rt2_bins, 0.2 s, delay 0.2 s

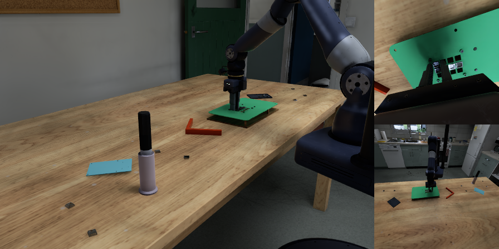R 553 59 48, 0 0 -100, 31 -95 0, 21. Base. Camera -411 949 417, 78 -53 -33, -56 -83 -1

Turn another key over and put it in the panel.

0 129 124 135 128 128 131 207 128 128 128
